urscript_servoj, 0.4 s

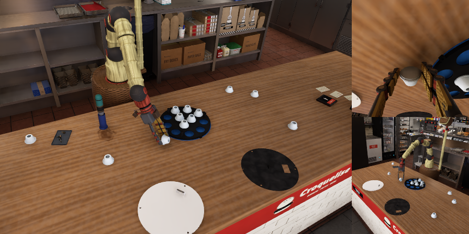R joints 7 17 39 77 36 36 -80, 718 9 43, 30 31 -90, -71 71 0, 54. Torso joints 75. Base. Camera 1670 -444 988, -69 39 -61, 47 88 3
servoj([0.1268, 0.2928, 0.6885, 1.3464, 0.6259, 0.6205, -1.3983])
rq_move(152)
set_torso([0.075])
set_base([0.000, 0.000, 0.0000])

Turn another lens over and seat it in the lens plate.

servoj([0.1361, 0.2884, 0.7040, 1.3531, 0.6421, 0.6095, -1.4274])
rq_move(166)
